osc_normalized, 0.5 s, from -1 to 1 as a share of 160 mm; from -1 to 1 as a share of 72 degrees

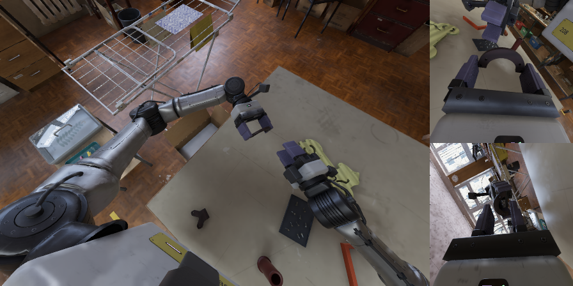R 444 -88 190, 63 74 -25, -29 -7 -95, 32. L 469 13 170, -57 -81 -10, -81 54 24, 81. Base. Head 30 68. Camera 209 28 604, 32 19 -93, 50 -87 0

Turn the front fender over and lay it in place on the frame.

[0.015, 0.338, 0.086, -0.009, -0.310, 0.099, 0.32, 0.056, -0.008, 0.041, -0.038, 0.057, 0.006, -0.42, 0.000, 0.000, 0.000, 0.000, 0.000]
